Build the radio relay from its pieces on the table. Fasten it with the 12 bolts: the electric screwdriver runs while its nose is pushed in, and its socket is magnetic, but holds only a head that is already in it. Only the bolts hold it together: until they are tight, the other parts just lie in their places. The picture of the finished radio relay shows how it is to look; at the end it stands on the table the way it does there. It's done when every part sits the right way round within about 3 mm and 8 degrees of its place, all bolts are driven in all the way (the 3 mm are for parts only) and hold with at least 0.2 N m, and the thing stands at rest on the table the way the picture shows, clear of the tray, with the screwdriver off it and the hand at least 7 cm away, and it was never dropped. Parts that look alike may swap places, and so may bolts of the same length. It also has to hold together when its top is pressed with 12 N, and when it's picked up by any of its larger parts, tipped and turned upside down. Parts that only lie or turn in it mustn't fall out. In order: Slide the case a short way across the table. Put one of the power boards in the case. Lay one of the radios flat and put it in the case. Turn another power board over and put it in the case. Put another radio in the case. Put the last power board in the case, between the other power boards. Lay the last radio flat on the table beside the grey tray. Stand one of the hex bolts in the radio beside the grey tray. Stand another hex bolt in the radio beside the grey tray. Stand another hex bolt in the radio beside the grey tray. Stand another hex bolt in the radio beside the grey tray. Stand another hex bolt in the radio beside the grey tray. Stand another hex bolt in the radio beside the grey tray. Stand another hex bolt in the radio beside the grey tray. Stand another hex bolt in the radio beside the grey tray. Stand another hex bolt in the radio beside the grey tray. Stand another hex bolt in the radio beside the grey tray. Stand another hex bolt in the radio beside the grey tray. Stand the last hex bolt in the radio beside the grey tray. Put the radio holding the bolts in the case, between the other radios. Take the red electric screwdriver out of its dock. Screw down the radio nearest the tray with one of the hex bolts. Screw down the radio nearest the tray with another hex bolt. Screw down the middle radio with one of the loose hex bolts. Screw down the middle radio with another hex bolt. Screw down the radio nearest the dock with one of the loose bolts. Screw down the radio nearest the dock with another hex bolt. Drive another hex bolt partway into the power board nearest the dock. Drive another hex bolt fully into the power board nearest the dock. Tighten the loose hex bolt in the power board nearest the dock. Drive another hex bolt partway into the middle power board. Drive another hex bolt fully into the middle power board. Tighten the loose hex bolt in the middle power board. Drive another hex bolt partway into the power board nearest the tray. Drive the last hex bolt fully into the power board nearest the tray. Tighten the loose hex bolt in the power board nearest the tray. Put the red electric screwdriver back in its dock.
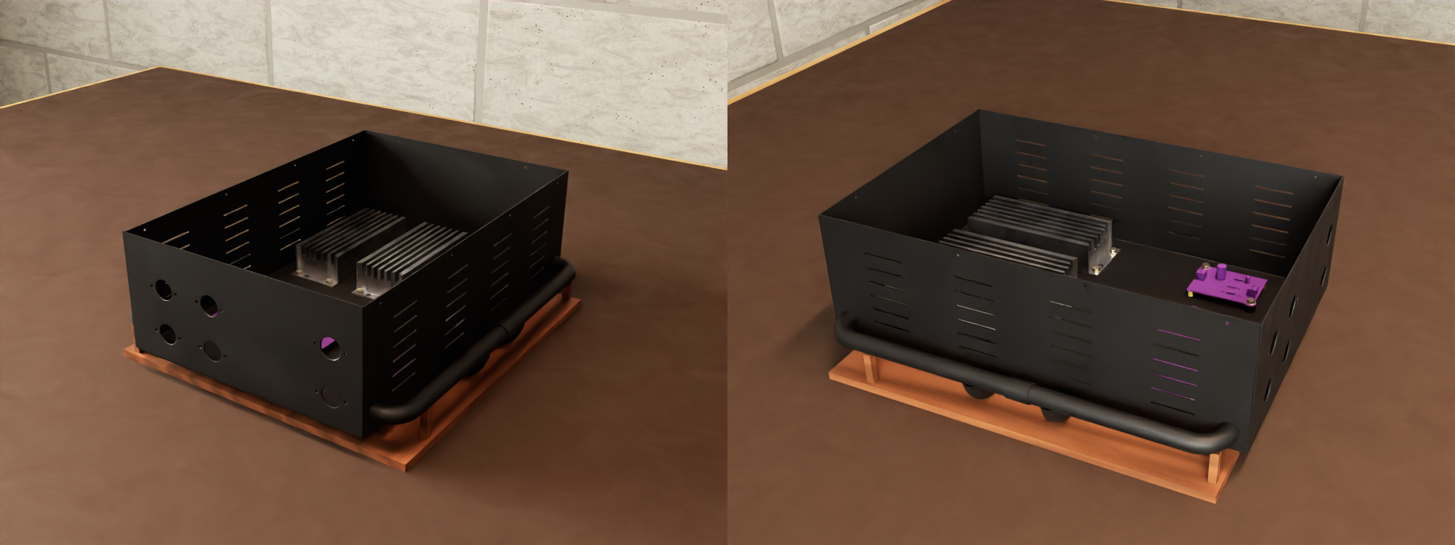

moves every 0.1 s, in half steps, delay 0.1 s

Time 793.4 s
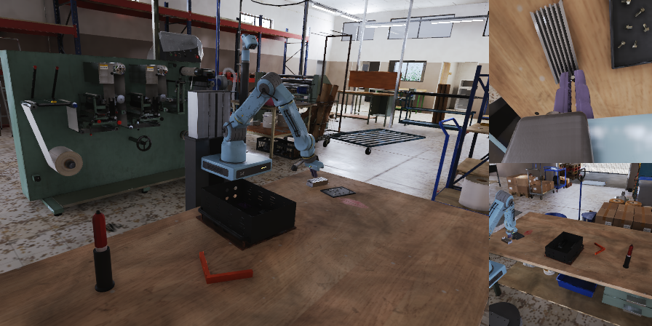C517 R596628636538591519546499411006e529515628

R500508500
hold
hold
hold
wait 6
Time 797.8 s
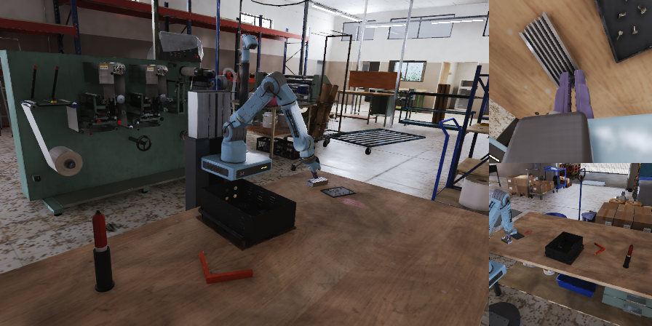C517 R598630637542591508519500402006e535514634

R504502501500516500500
R504502501500516500500
R504500503500516500500
R502500502500516500500
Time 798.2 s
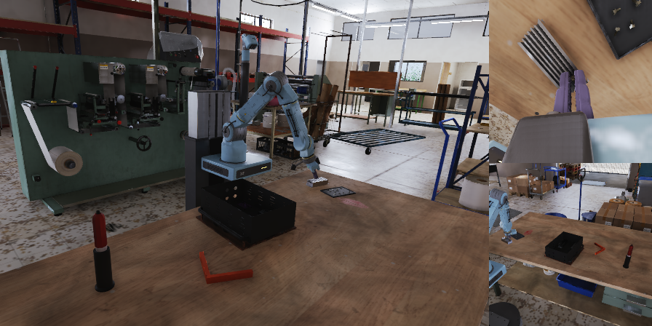C517 R599631637542591503506500400006e537513637

R504500501500516500500
R504500501500518500500
R504500503500518500500
R502502502500516502500
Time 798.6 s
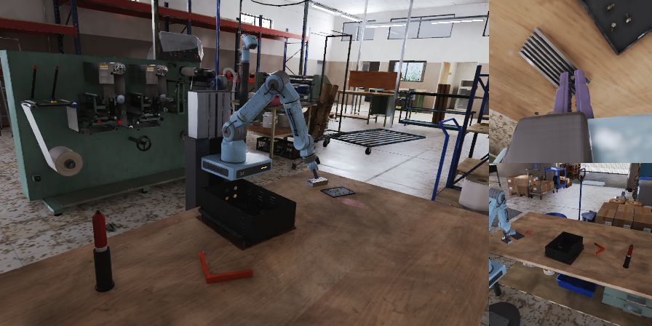C517 R600630638542591497494500400006e540512641

R504502501500516502500
R504500501500516500500
R502500502500516500500
R502502502498516500500
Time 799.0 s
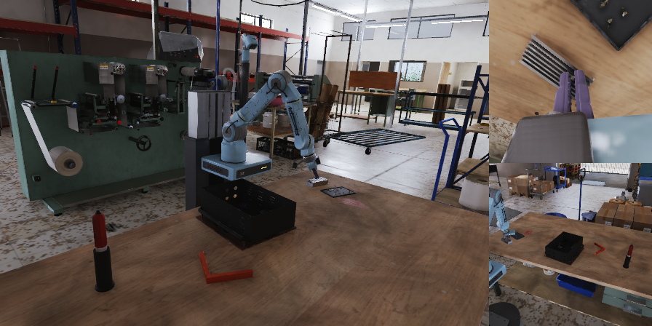C517 R600631638541591492481500402006e543511645

R504502503498518500500
R504500501500518500500
R504500501500516500500
R504500501500516500500
